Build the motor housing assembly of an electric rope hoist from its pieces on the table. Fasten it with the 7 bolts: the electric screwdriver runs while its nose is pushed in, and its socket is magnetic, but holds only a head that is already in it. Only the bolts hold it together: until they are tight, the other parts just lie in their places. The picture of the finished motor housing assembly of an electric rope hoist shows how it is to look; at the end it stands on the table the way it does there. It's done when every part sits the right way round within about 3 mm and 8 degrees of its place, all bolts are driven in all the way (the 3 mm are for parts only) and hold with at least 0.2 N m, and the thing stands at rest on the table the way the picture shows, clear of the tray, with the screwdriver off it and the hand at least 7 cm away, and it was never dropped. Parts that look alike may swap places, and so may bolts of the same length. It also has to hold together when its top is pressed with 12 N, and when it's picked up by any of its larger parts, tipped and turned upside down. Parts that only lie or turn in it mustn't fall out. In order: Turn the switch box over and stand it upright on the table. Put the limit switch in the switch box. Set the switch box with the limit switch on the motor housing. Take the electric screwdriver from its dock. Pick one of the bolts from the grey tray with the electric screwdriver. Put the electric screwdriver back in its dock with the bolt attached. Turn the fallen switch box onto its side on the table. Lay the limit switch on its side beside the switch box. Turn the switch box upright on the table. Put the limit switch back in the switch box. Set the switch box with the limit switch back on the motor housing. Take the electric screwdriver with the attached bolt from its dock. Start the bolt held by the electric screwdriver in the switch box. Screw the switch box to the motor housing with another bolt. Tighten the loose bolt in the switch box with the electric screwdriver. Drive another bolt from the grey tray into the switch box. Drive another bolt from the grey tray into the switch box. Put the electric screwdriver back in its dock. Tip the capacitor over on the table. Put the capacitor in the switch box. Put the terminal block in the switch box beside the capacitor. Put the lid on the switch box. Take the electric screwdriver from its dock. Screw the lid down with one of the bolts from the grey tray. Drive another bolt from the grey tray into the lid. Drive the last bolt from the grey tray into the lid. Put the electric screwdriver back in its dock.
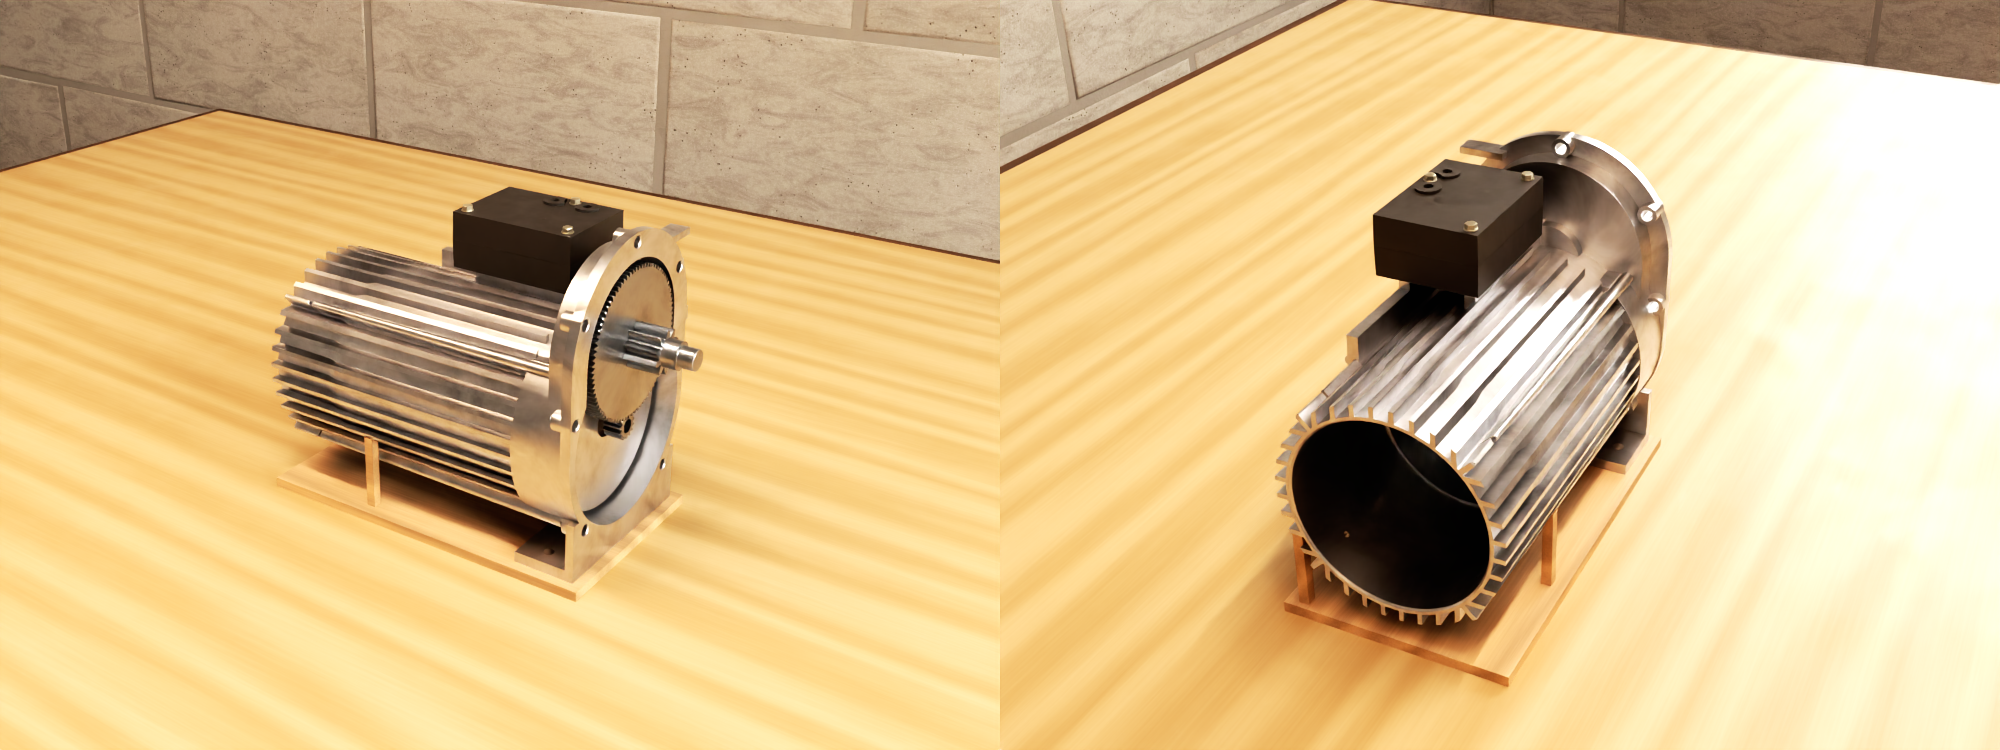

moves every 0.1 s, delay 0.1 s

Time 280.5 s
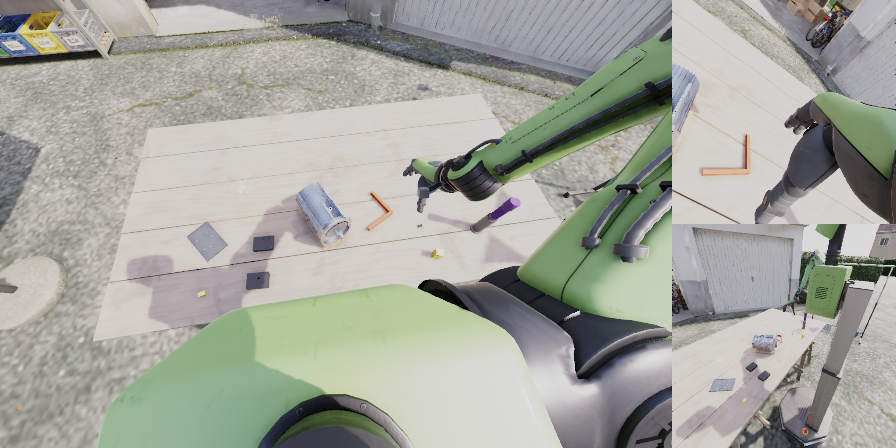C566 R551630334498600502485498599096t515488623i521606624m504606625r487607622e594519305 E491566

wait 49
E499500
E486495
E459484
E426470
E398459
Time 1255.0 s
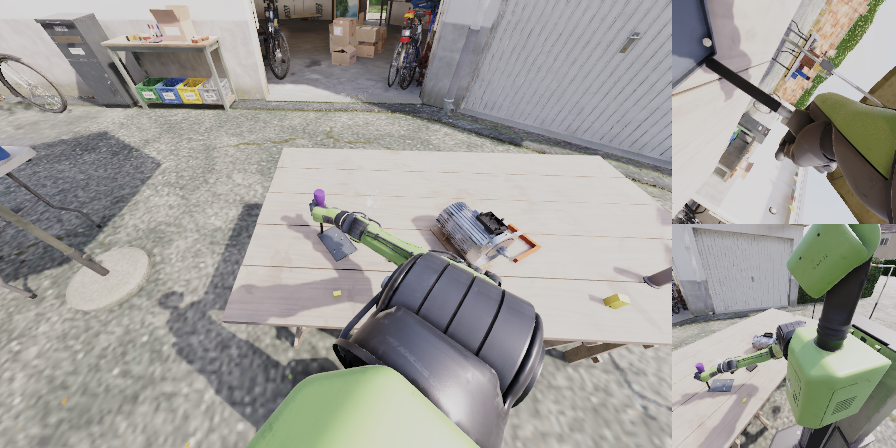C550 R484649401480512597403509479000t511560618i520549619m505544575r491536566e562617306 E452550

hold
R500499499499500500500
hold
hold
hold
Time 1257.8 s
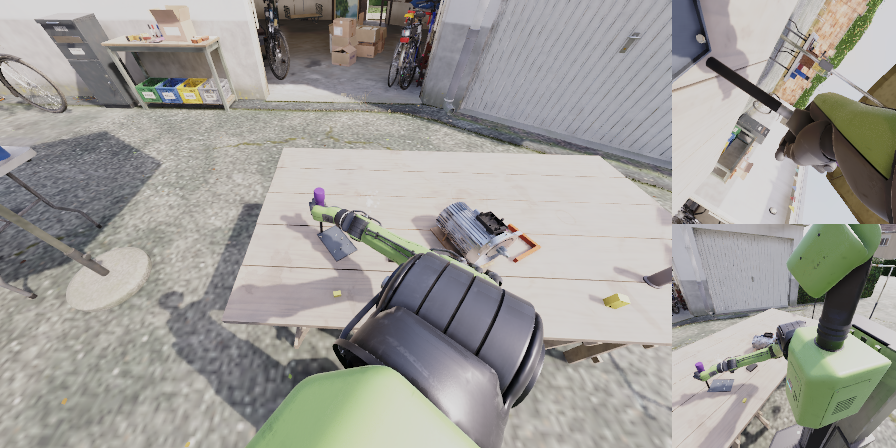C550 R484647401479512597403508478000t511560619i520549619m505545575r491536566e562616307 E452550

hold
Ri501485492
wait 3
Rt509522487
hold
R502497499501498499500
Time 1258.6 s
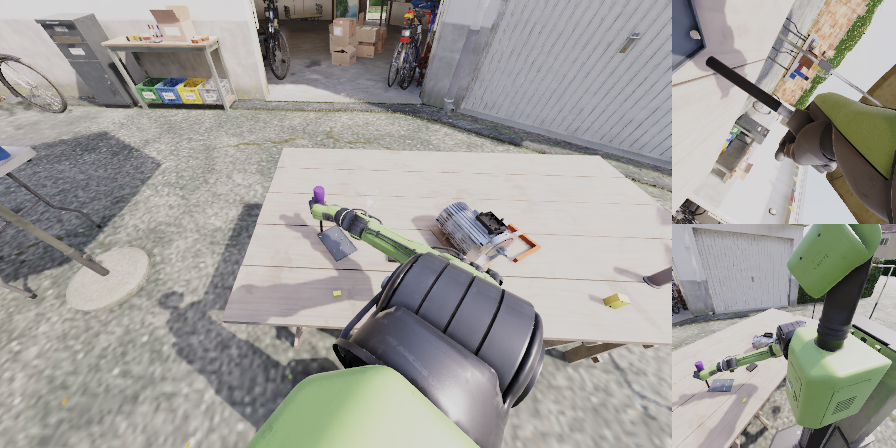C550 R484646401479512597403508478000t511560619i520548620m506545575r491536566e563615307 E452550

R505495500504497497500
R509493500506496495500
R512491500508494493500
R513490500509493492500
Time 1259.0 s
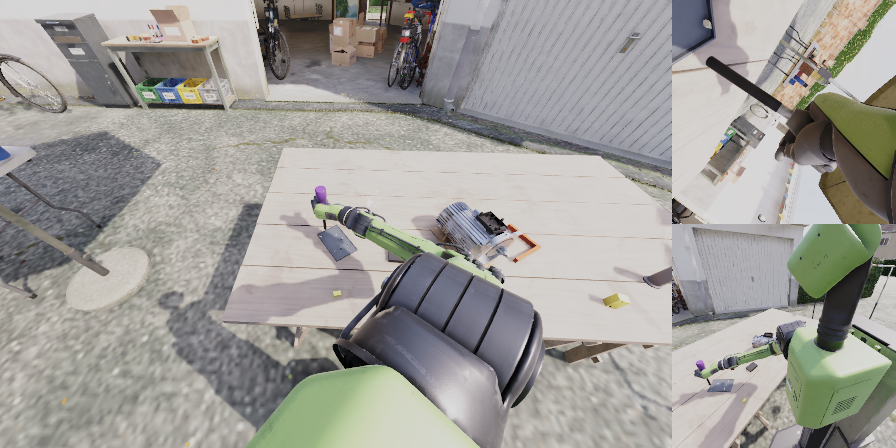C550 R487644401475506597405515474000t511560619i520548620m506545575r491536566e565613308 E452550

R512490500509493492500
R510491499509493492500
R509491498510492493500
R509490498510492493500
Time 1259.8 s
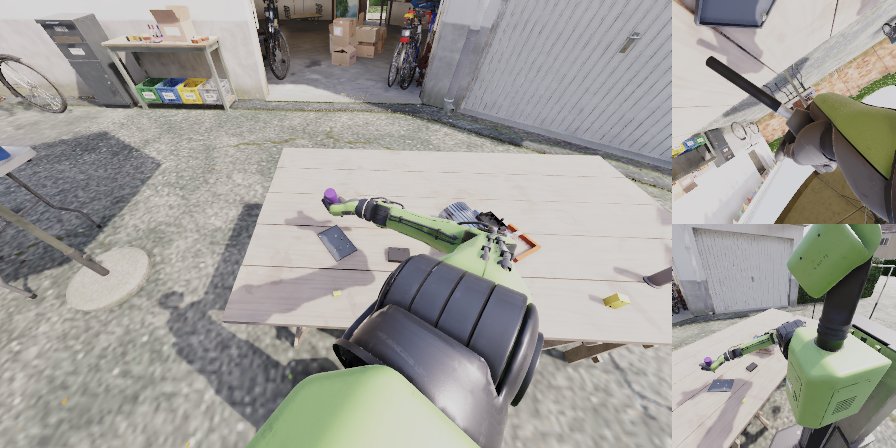C550 R494635400451487586420546462000t511560619i520548620m506545575r491536566e576599314 E452550

R506490495508491493500
R505490495508491493500t510523486
R504490495508490493500
R503490494509490494500
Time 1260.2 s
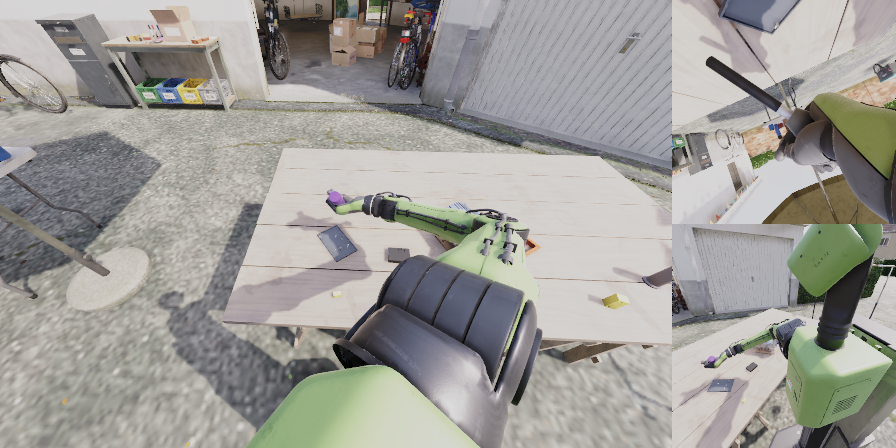C550 R496631398438481576431559459000t511560619i520548620m506545575r491536566e579592316 E452550

R503491493508490494500i501485492
R503490492508490494500
R503490492508490494500
R502490492508489494500
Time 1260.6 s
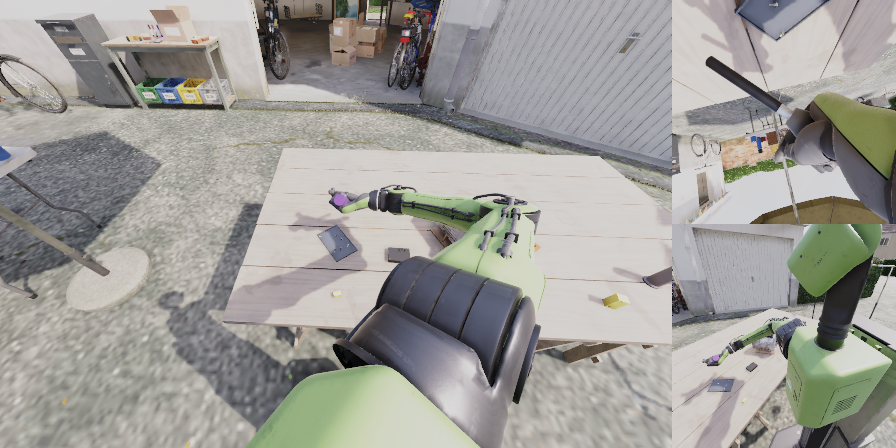C550 R497627395426478563443570458000t511560619i519548620m506545575r491536566e581584319 E452550

R502491492508489494500
R501491492507489495500
R501491492507489495500
R501492491507488495500
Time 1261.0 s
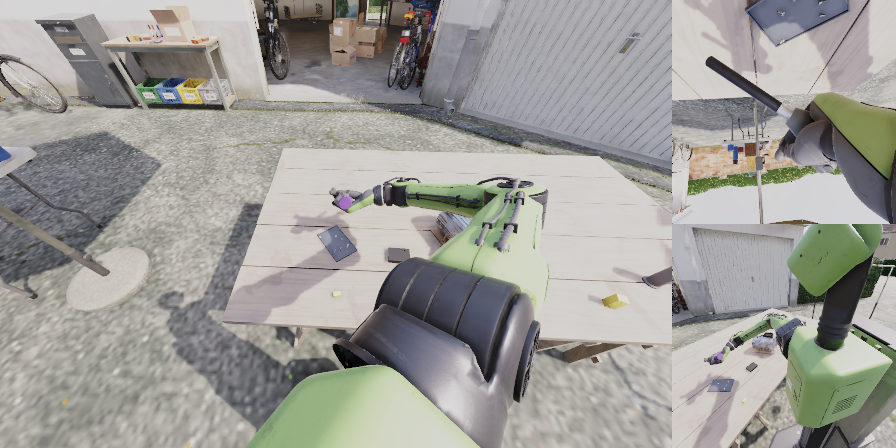C550 R497624391414477547456580458000t511560619i519548620m506545575r491536566e581576323 E452550

R501492490506488496500
R500492489506488496500
R499491488507488496500
R499492488506487496500
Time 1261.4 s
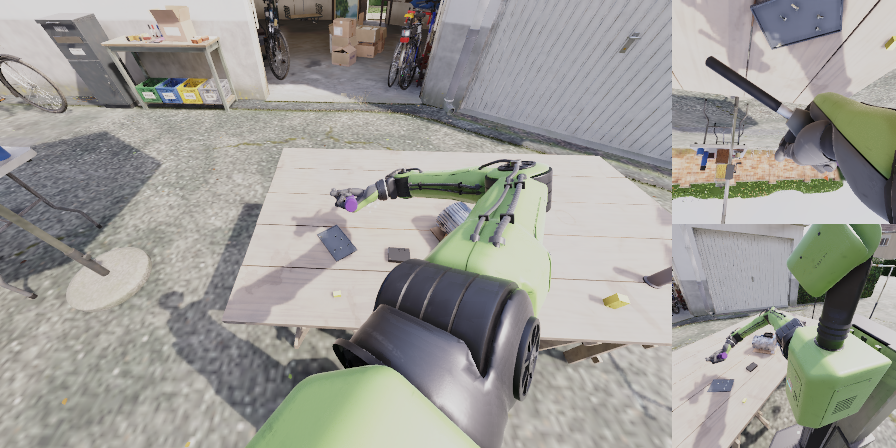C550 R497620386406479528469586460000t511560619i519548620m506545575r491536566e580569326 E452550

R500492488505487496500
R501493488505487496500t511523486
R500492487506487497500
R500492486505486497500
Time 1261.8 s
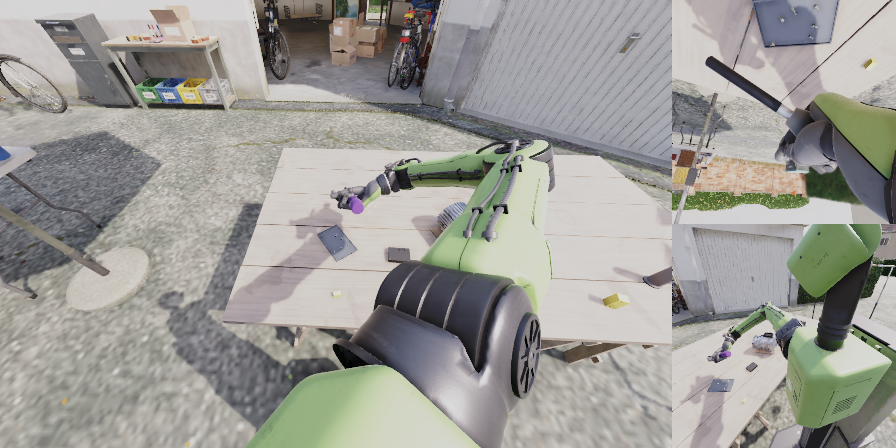C550 R497617380402482507481591463000t511560619i519548620m506545575r491536566e578561330 E452550

R500492487504486497500
R500493487504486497500
R500493486504486498500
R499493486503486498500
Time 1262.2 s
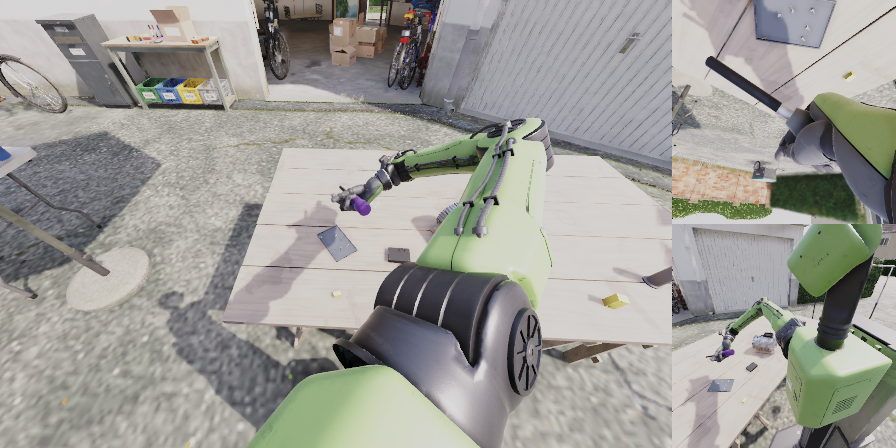C550 R497614373402486485491594467000t511560619i519548620m506545575r491536566e574554334 E452550

R499493486503486498500
R500492486503485499500
R500492486502485499500
R499492486501485499500
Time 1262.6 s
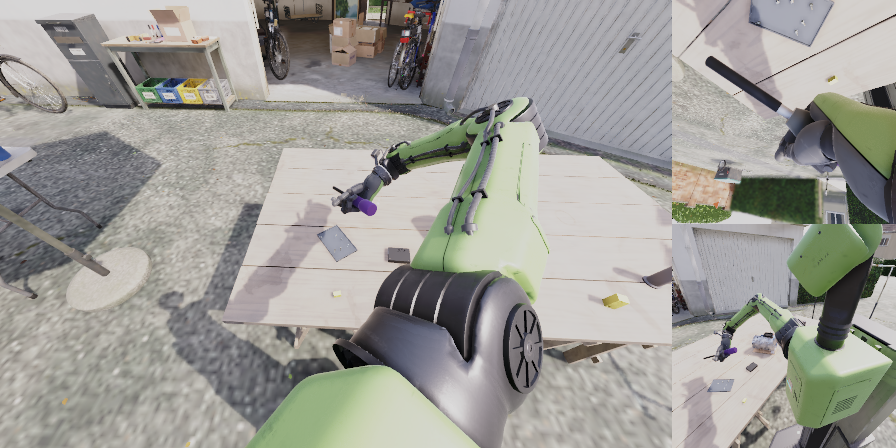C550 R497611366408488463499595470000t511560619i519548620m506545575r491536566e569548337 E452550

R500493486501485499500
R500492486501485500500
R499491487500485500500
R499493489500487500500
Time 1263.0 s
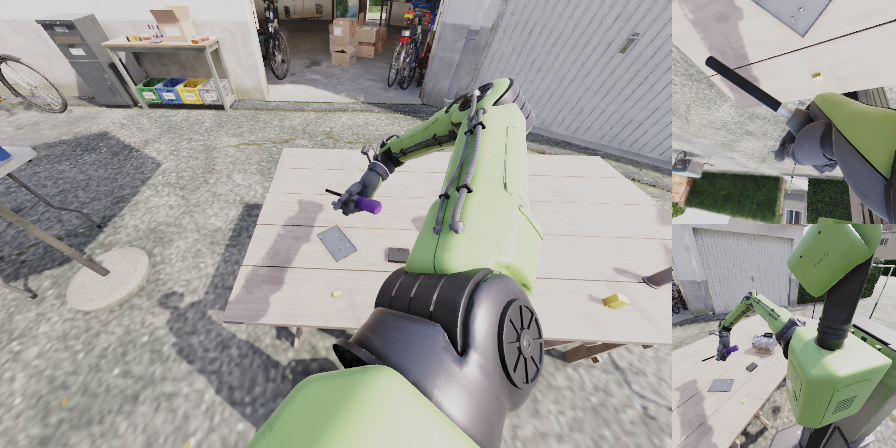C550 R498608359418488443506596472000t511560619i519548620m506545575r491536566e562543341 E452550

R499495491500490500500
R499496494499494500500
hold
hold
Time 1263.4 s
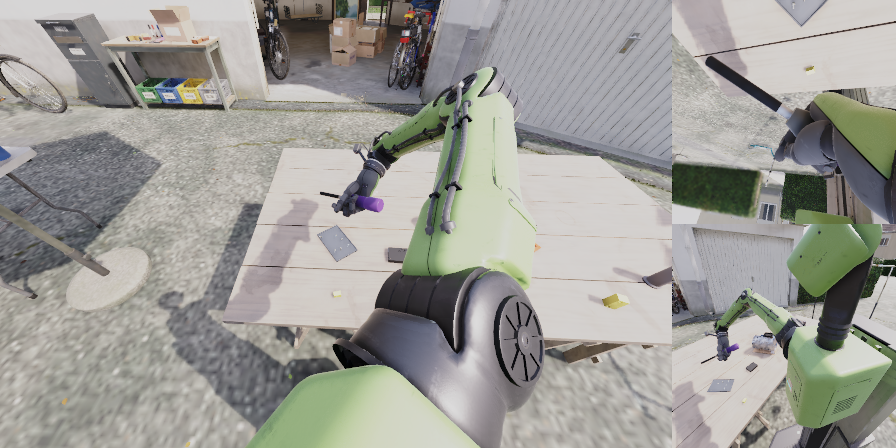C550 R498606355426487434509596472000t511560619i519548620m506545575r491536566e556540343 E452550

R499500501501500499500
Rt512523486
R499501500
R500506500e500506500
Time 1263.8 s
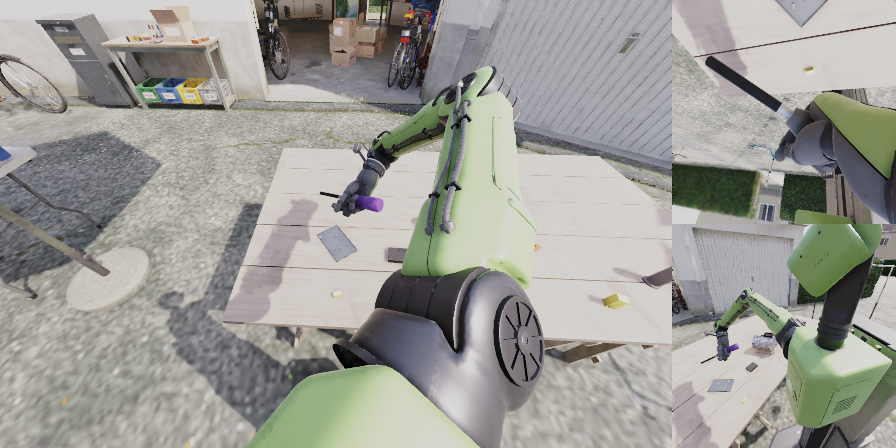C550 R498606355426488434509596472000t511560619i519548620m506545575r491536566e556540343 E452550

R500514500e500515500
R499521501e499522500
R499526501e499527500
R499528501e499529500
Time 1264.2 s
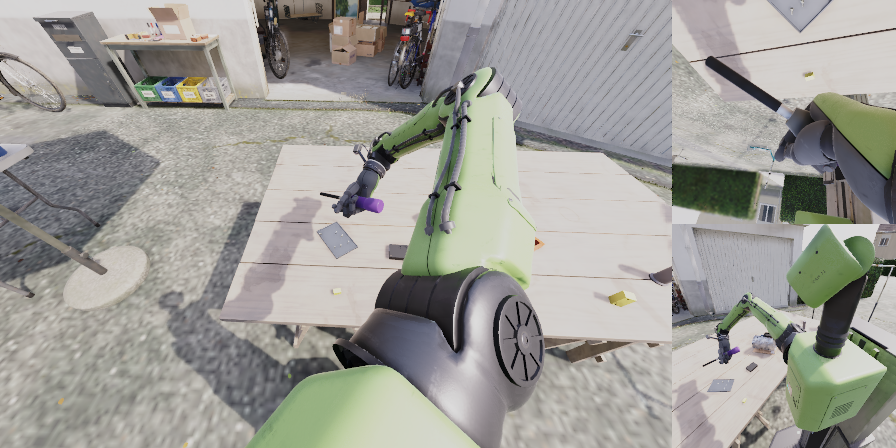C550 R498607355426488434509596473000t511560619i519548620m506545575r491536566e556539343 E452550

R498526501e499529500
R498522501e499527500
R498515501e499521500
R498507502
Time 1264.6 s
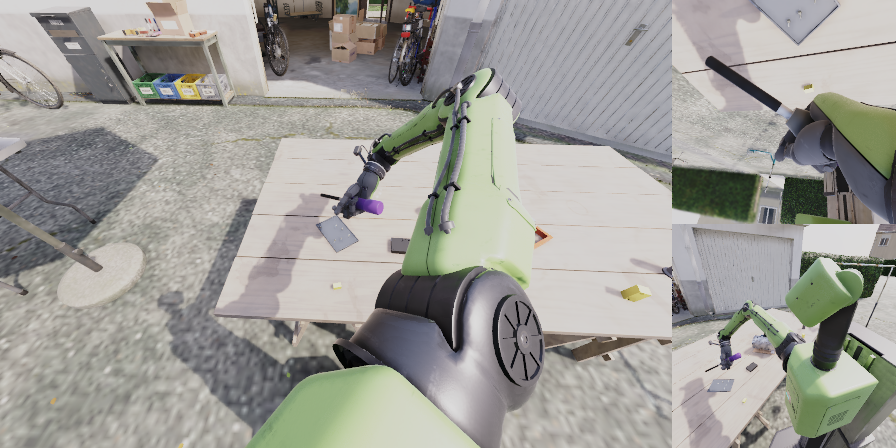C550 R498608355426488434509596473000t511560619i519548620m506545575r491536566e556539343 E452550

R499501501
hold
hold
hold
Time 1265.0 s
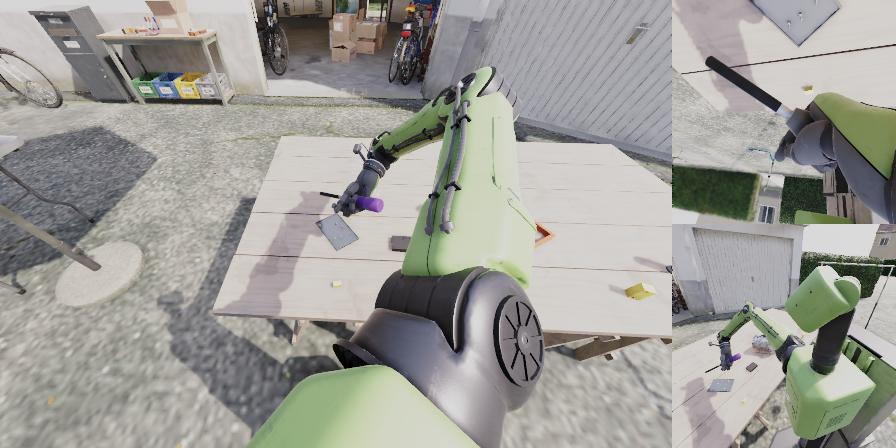C550 R498606355426488434509596473000t511560619i519548620m506545575r491536566e556540343 E452550

hold
R499502500
R499508500e499510500
R499517500e499519500
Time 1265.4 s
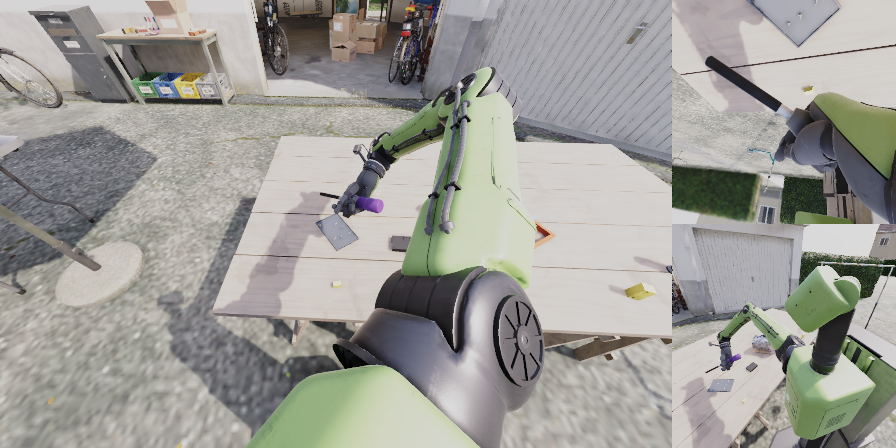C550 R498607355426488434509596473000t511560619i519548620m506545575r491536566e556540343 E452550

R499523502e499525500
R499526502e499527500
R499527501e499529500
R499526500t513523486e499529500
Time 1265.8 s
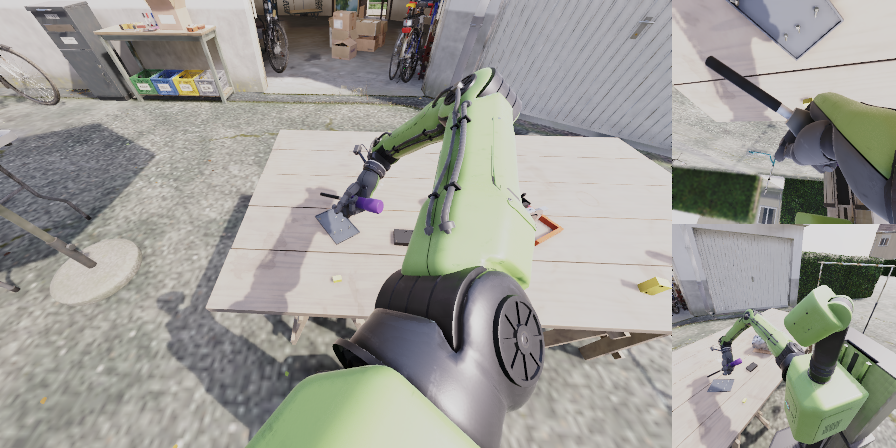C550 R498607355426488434509596473000t511560619i519548620m506545575r491536566e556539343 E452550

R498521501e499526500
R498513501e499519500
hold
hold
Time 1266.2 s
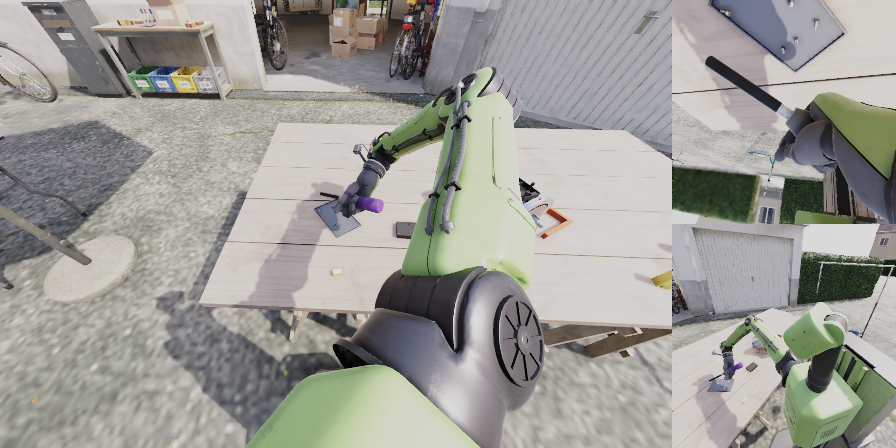C550 R498606355426487434509596472000t511560619i519548620m506545575r491536566e556539343 E452550

hold
hold
hold
hold
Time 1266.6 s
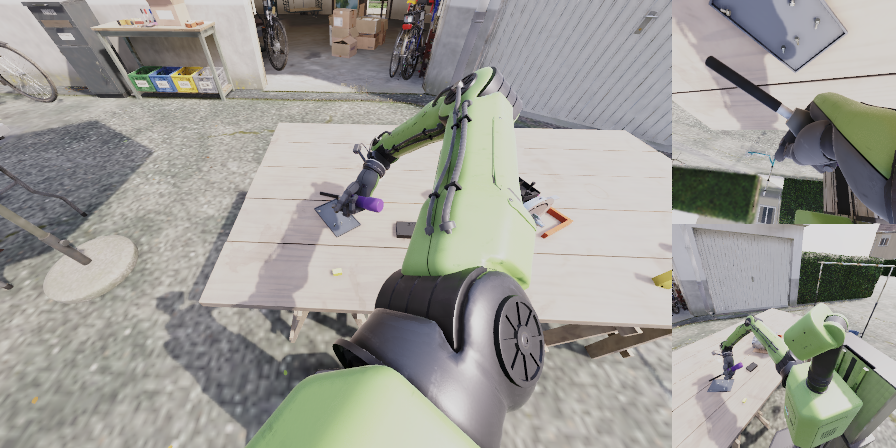C550 R498606355426488434509596472000t511560619i519548620m506545575r491536566e556540343 E452550

R499503500
R499510500e499511500
R499518501e499520500
R499524502e499526500
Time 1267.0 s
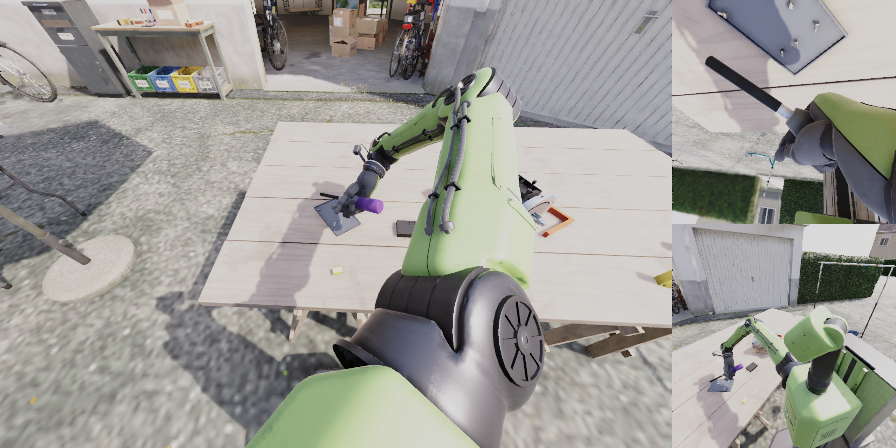C550 R498607355426488434509596472000t511560619i519548620m506545575r491536566e556539343 E452550

R499527502e499528500
R499527500e499530500
R499525500e499529500
R498520501e499525500
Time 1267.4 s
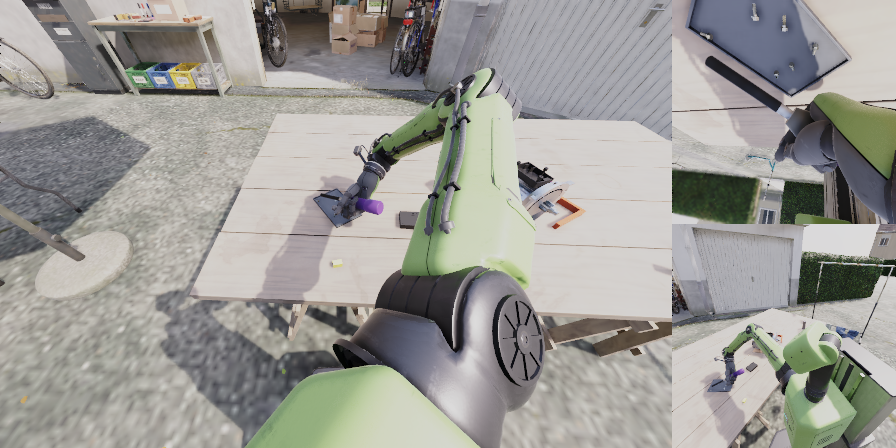C550 R498608355426488434509596473000t511560619i519548620m506545575r491536566e556539343 E452550

R498511502e499517500
hold
hold
hold
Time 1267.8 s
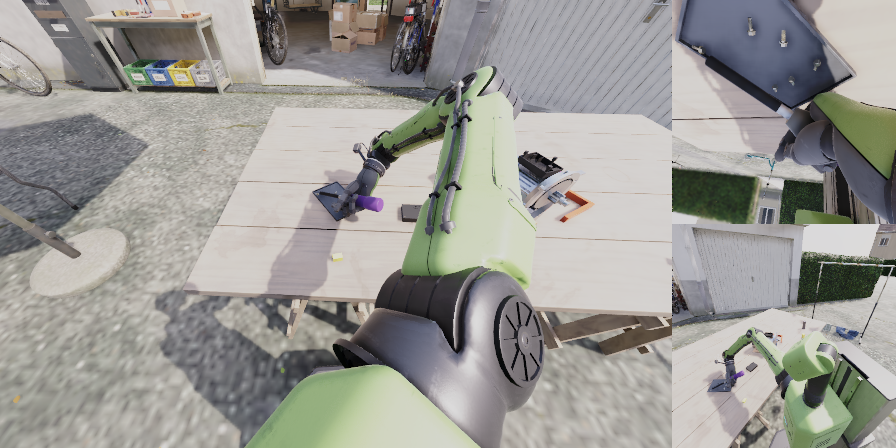C550 R498606355426488434509596472000t511560619i519548620m506545575r491536566e556540343 E452550

hold
hold
Rt514523486
hold
Ri502484491
hold
Ri502485492
hold
Ri502486492
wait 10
Rt515524485
hold
hold
hold
hold
hold
R499501500501500499500
R499504501502499498500
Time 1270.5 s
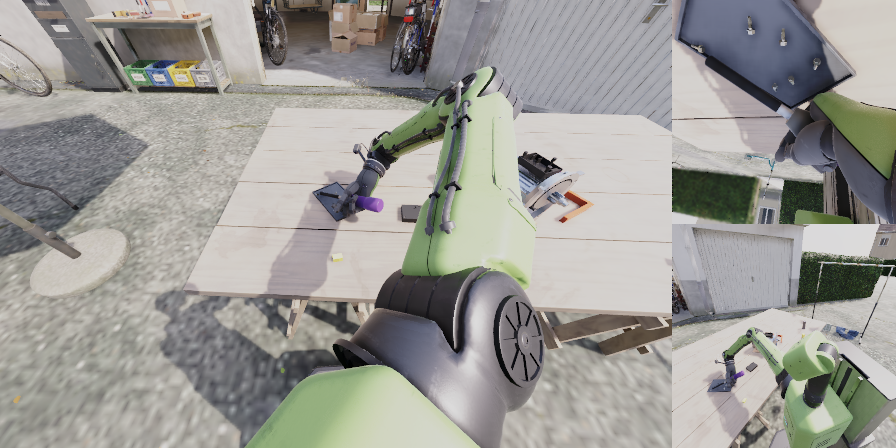C550 R498606355426488434509596472000t511559619i519548619m506545575r491536566e556540343 E452550

R499506501503498497500
R499505501503498498500
hold
Rt516524485
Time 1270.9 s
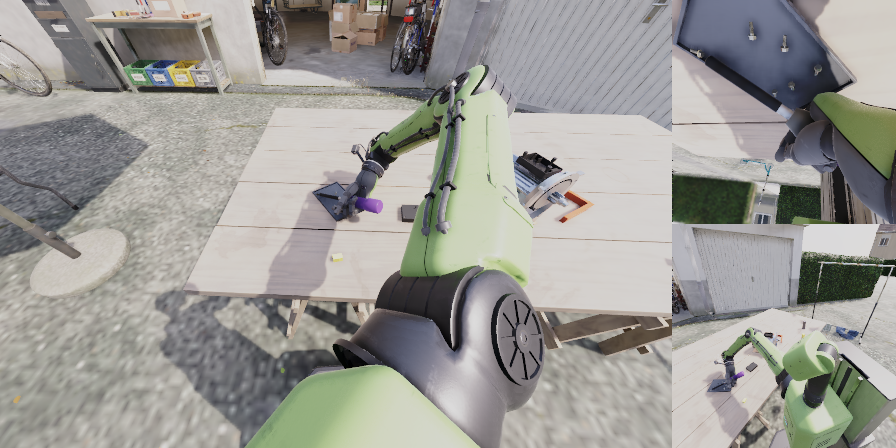C550 R498608355427491432511596475000t511559619i519548619m506545575r491536566e554539344 E452550

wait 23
Rt517524485
hold
R502501502501500499500
R504502504502499498500
R500503507504499496500
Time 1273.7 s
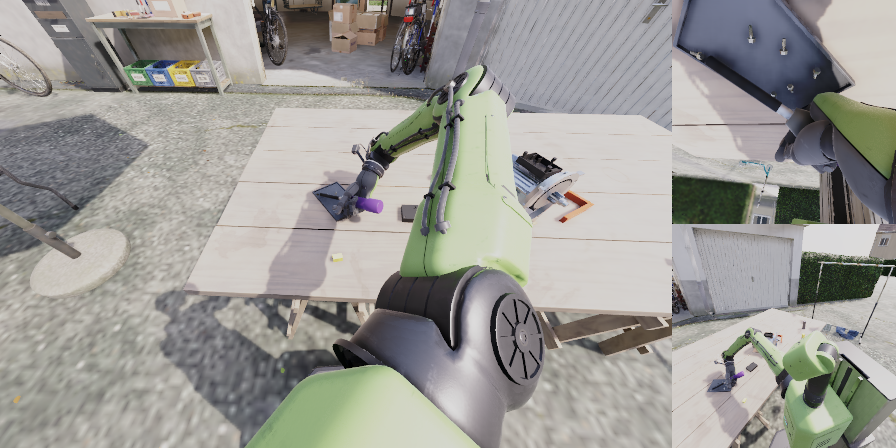C550 R498609356428492431512596476000t511559619i519548619m506545575r491536566e553540344 E452550

R494504509506498495500
R493504506
R494502502502499498500
R496500500501500499500
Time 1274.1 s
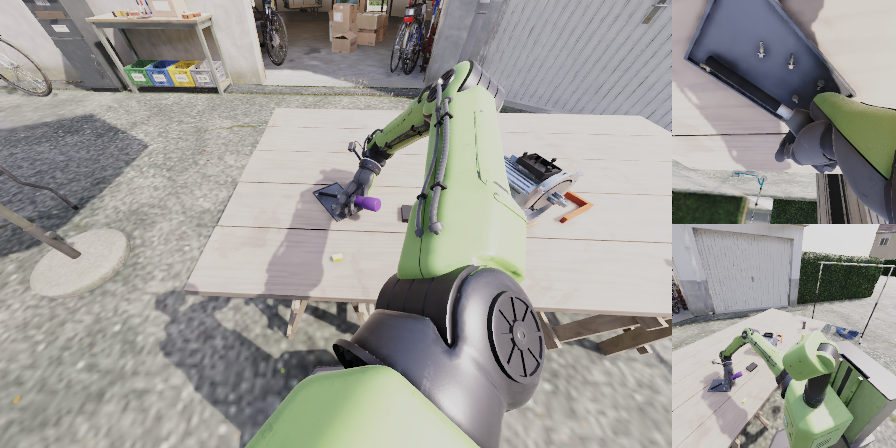C550 R497611358429499430516597482000t511559619i519548619m506545575r491536566e550538345 E452550

R498499499
R498499498
R498499497
R498500498
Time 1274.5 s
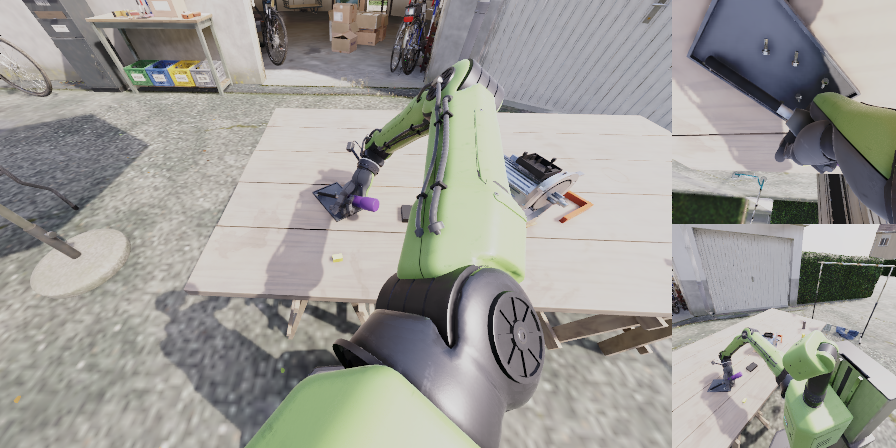C550 R496611358429499430517597482000t511559619i519548619m506545575r491536566e549538345 E452550

hold
R501499501499500500500
R504497502498501500500
R506496498497501502500
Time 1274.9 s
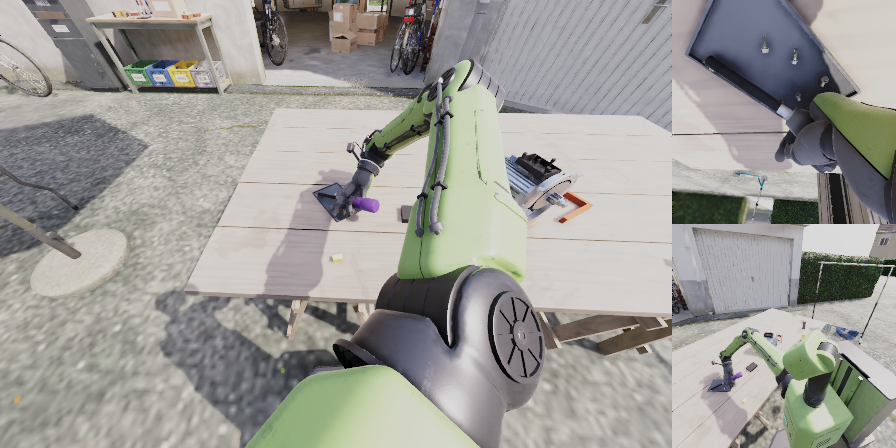C550 R496611357429498430516597481000t511559619i519548619m506545575r491536566e549538345 E452550

R505495492495501504500
R503496493495501503500
R501498497498501501500
R499499500
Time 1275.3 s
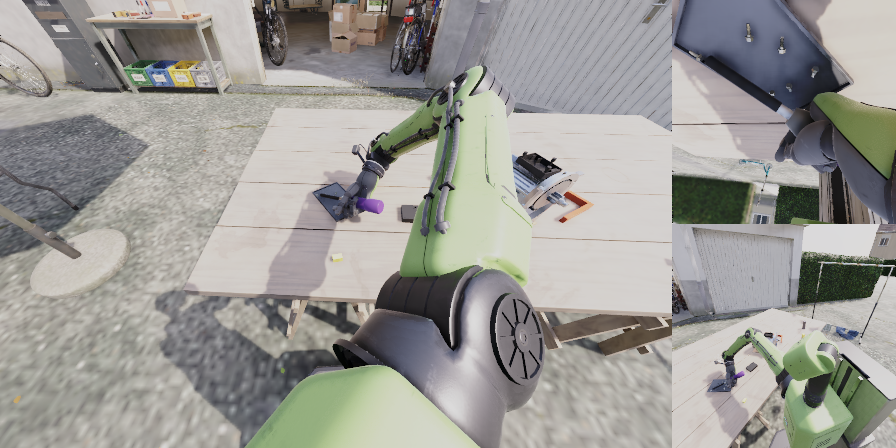C550 R498608355428491432511596475000t511559619i519548619m506545575r491536566e553539344 E452550

hold
hold
hold
hold
hold
Rt518525484
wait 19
R497501499
R494502497501501499500
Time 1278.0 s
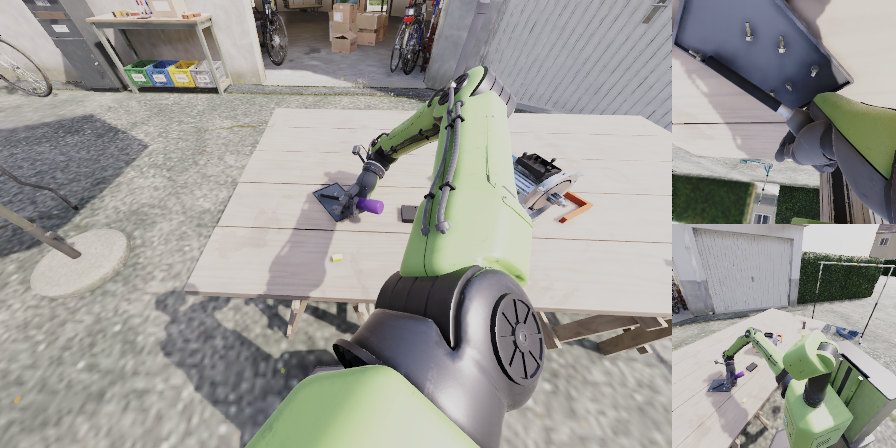C550 R498609355427491432511596475000t511560619i519548619m506545575r491536566e554540344 E452550

R492503497
R493504500502500498500
R495503503503500497500
R496502504503499497500
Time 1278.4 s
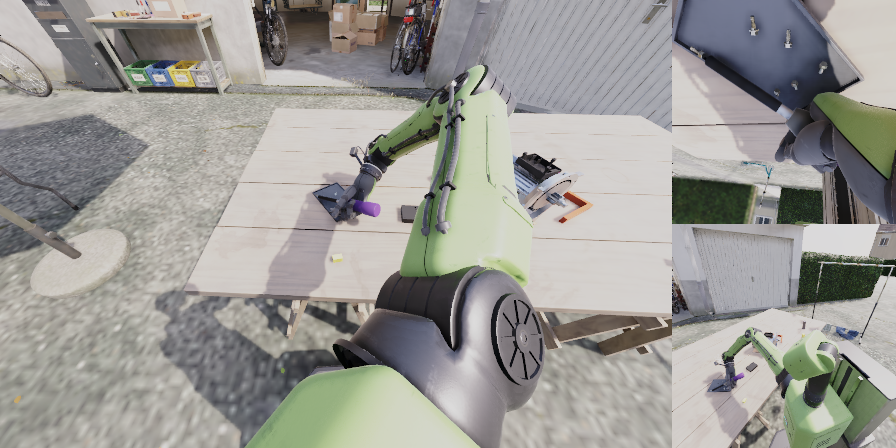C550 R496610354427493432512596477000t511560619i519548619m506545575r491536566e553539344 E452550

R497501504i502486493
R497501504502499498500
R497501503502499498500t519525484
R497501503502499498500
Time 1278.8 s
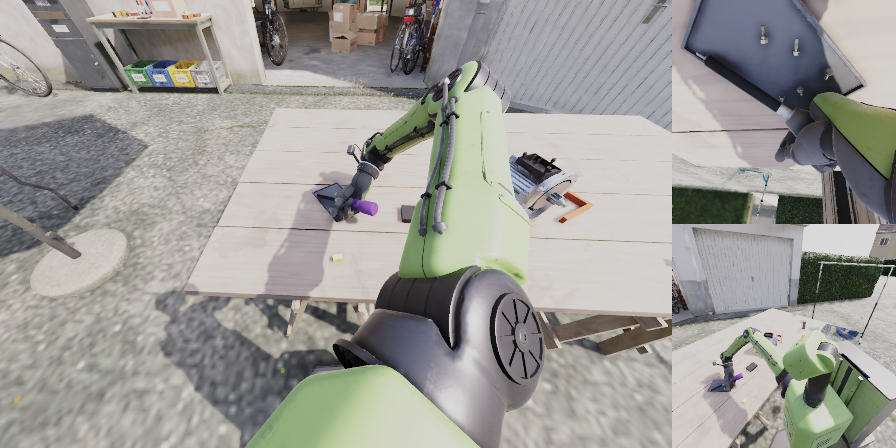C550 R495611356427497431515597480000t511559619i519548620m506545575r491536566e551538345 E452550

R497501503502500498500i502487493
R496500504502499497500
R496500503501498496500
R496502502500495493500
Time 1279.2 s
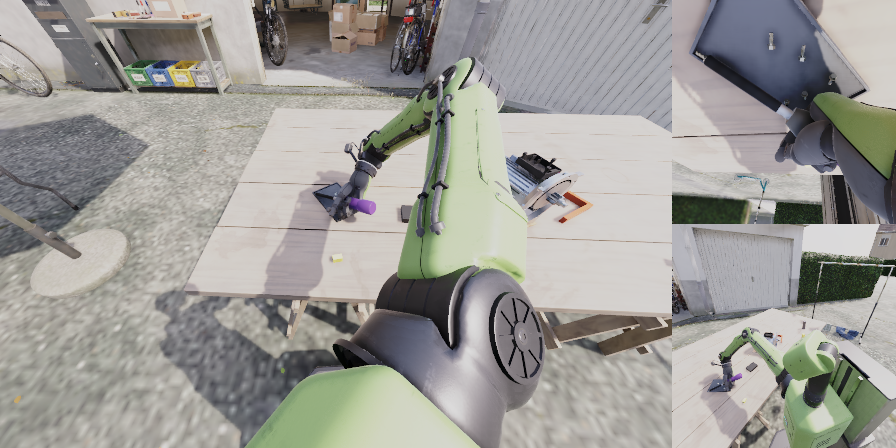C550 R494612357428501430517597483000t511559619i519548620m506545575r491536566e548537345 E452550

R496502501499494492500i502486492
hold
R497502500499498497500
R497502501500498498500
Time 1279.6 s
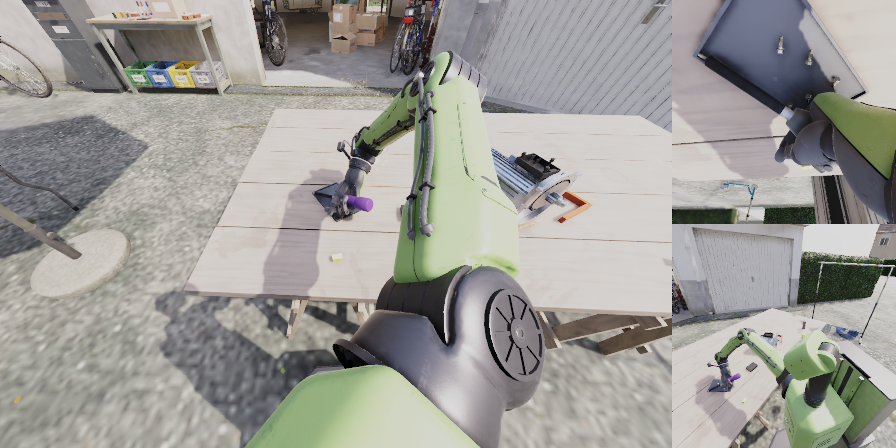C550 R493612358432507427526595485000t511559619i519548620m506545575r491537566e542536347 E452550

R496503501500498498500
R495503501500498498500t509523486i502485491
R496503501500497498500r500501496
R498501501i502486492
